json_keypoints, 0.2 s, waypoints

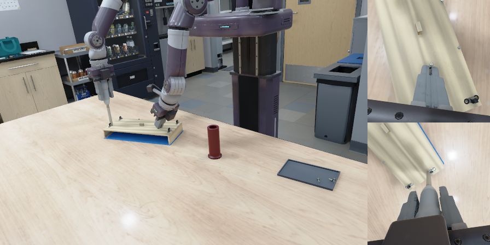R 547 -250 175, 1 0 -100, 100 2 1, 35. L 443 -49 59, 0 -59 -81, -100 0 0, 2. Base. Camera 1031 804 487, -59 -70 -39, -73 67 -10
{"right": {"points": [545.3, -250.4, 295.1, 519.3, -250.7, 174.7, 574.8, -249.6, 175.5]}, "left": {"points": [443.6, 21.1, 156.1, 432.0, -49.2, 58.9, 454.3, -49.3, 58.9]}, "base": [0.0, 0.0, 0.000]}

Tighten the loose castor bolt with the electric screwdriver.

{"right": {"points": [545.3, -250.7, 291.0, 537.3, -248.9, 170.9, 557.3, -250.2, 171.2]}, "left": {"points": [443.5, 20.7, 155.0, 430.3, -49.6, 57.7, 455.4, -49.7, 57.7]}, "base": [0.0, 0.1, 0.000]}
